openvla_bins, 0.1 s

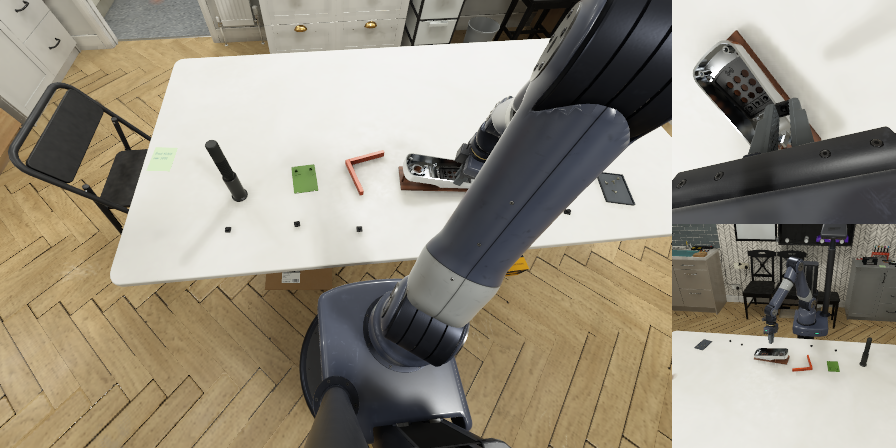R 337 -126 726, 0 34 94, -35 88 -32, 15. Base. Camera 676, 0 -47 -88

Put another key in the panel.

132 122 130 130 140 161 28 128 128 128
